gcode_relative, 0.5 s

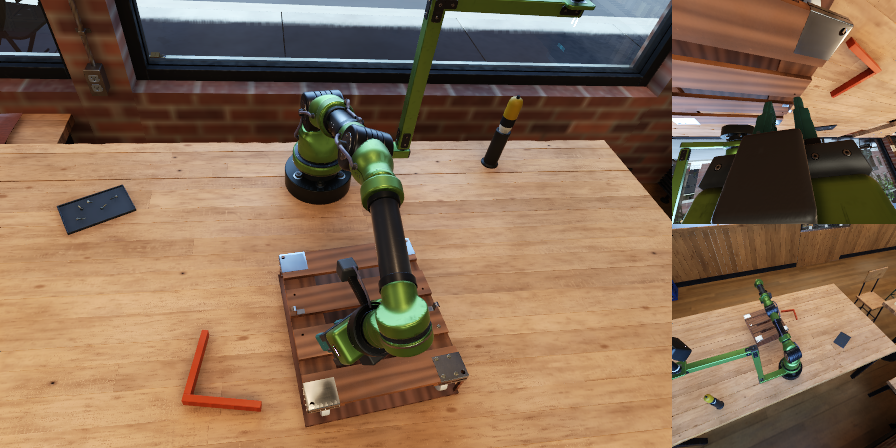R 508 -29 137, -42 -26 -87, 54 -84 0, 28. Camera 837 -120 778, -66 14 -74, 12 99 8

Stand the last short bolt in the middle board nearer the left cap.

G91 G1 X-3.9 Y-69.3 Z-5.3 A6.0 B-9.3 C-28.8 S28.0
